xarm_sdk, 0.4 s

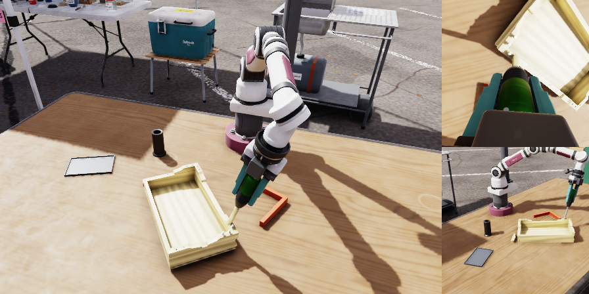R 487 97 178, -7 -30 -95, -24 -92 31, 33. Camera 1044 201 688, -79 -23 -56, -29 96 2
arm.set_servo_cartesian([487.4, 96.9, 177.6, 162.2, -0.4, -14.5])
arm.set_gripper_position(351)

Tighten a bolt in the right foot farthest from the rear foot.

arm.set_servo_cartesian([488.5, 82.9, 194.1, 171.9, -0.2, -14.6])
arm.set_gripper_position(0)
